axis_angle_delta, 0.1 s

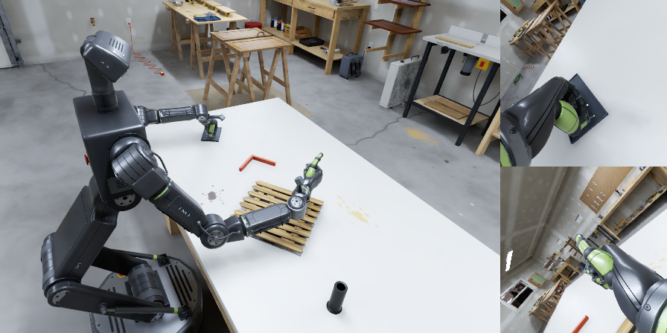R 654 -211 218, 26 96 9, 95 -27 15, 0, tips 69 93 79, 22 38 70, 6 32 59, -11 29 57, -27 38 70. L 547 429 7, 3 -3 -100, -68 -74 0, 0, tips 18 -40 106, 19 -53 107, 7 -44 69, -10 -41 61, -21 -40 55. Base. Camera -56 -1004 942, 41 70 -59, 88 -48 4

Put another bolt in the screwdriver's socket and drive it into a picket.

right position: 0.0 -0.2 1.6; rotation: 1.00 -0.05 0.00 0.7; gripper: 0.0; thumb: -0.4 0.2 0.0; index: 0.1 0.1 -0.5; middle: 0.0 0.4 -0.3; ring: -0.1 0.2 -0.3; little: 0.0 0.1 -0.2
left position: 0.1 -0.1 0.0; rotation: 1.00 -0.01 0.05 0.1; gripper: 0.0; thumb: 0.0 -0.1 0.0; index: 0.1 0.2 -0.1; middle: 0.0 0.0 0.0; little: 0.1 0.0 -0.1
base: 0.0 0.0 0.0
